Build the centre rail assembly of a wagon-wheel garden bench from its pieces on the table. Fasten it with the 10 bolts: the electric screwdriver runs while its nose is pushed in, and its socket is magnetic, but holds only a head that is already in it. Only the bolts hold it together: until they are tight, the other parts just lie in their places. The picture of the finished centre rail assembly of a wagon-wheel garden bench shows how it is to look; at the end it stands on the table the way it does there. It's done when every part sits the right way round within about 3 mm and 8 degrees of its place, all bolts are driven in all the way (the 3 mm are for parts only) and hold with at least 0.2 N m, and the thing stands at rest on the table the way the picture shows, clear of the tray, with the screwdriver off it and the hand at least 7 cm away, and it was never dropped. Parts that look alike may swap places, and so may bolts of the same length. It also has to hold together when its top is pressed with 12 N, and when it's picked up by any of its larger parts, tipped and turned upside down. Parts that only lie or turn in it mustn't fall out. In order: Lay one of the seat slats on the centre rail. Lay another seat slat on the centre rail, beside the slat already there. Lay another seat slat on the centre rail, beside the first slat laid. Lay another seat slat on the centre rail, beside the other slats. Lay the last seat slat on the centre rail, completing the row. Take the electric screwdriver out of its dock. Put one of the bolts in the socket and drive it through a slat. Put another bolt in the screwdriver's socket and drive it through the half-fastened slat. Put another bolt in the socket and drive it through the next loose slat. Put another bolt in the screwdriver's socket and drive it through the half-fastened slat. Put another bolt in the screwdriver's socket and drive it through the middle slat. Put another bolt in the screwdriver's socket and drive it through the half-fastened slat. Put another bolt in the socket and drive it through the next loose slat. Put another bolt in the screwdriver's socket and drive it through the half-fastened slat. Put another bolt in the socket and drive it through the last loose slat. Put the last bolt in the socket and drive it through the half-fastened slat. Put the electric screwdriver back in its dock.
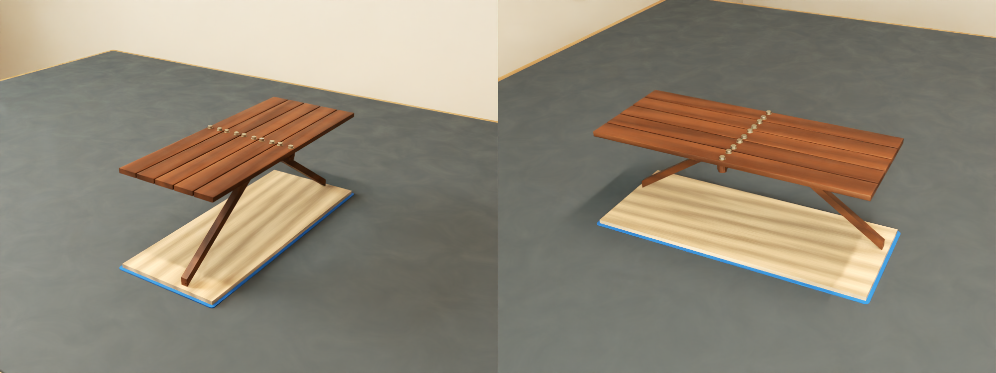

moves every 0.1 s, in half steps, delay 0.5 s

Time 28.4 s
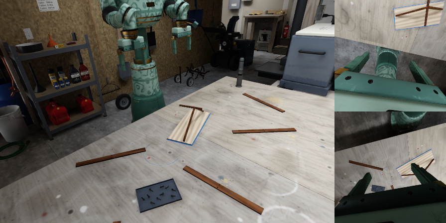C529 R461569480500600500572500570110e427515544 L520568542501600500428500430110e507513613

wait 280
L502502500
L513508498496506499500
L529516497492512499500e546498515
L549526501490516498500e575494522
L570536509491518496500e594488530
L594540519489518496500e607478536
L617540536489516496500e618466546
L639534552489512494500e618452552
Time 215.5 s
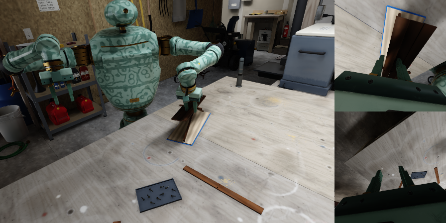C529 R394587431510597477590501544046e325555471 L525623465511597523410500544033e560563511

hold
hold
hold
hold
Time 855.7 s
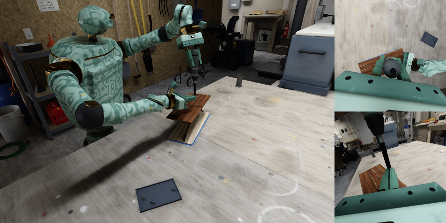C529 R530608469584517552553500415001e436580390 L531568467523591465416500446031e499543551

hold
L498506500
hold
hold
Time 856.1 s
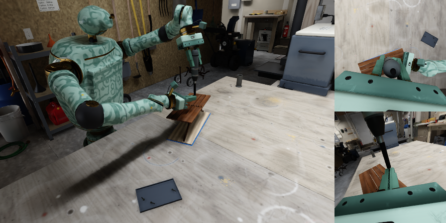C529 R530608469584517552553500415001e436580390 L531568467523591465416501446031e499543551

hold
hold
hold
hold
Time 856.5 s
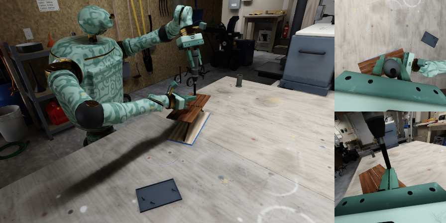C529 R530608469584517552553500415001e436580390 L531569467523591465416501446031e499543551

hold
hold
hold
hold
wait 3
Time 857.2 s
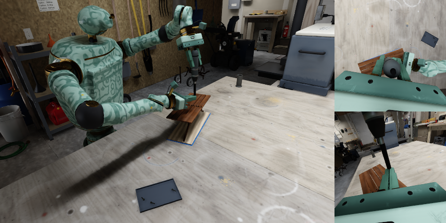C529 R530608469584517552553500415001e436580390 L531569467523591465416501446031e499543551

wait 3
L498500500
R498496502500500498515 L498498500
R498496502500500498510 L498498500
L498496500
hold
L500490502
L500486502
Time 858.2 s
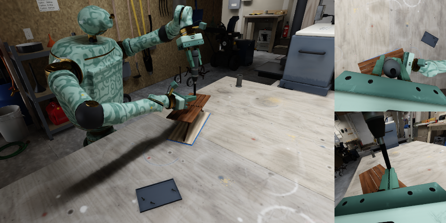C529 R530608469584517552553500415001e436580390 L531568467523591465416501446031e499543551

L498478502
L496472501
L496470501
L498480502
